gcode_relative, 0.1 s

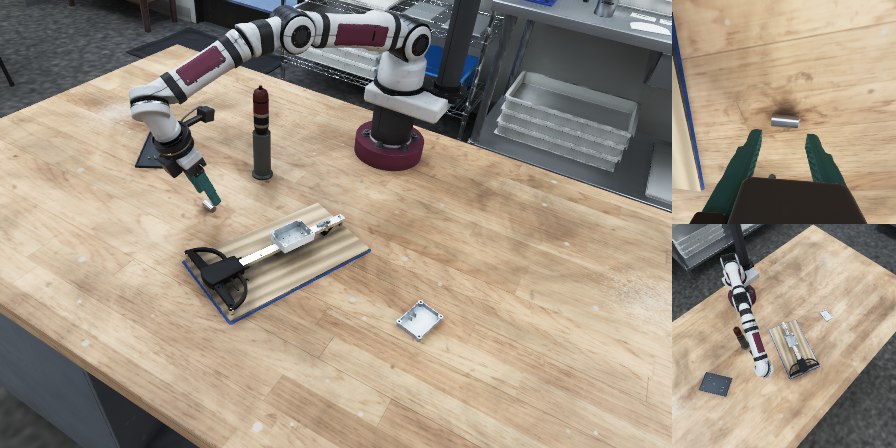R 429 -212 803, -35 9 -93, -26 -97 0, 44. Camera 1030 378 1448, -68 -33 -66, -50 86 8

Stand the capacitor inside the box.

G91 G1 X0.5 Y0.1 Z-0.5
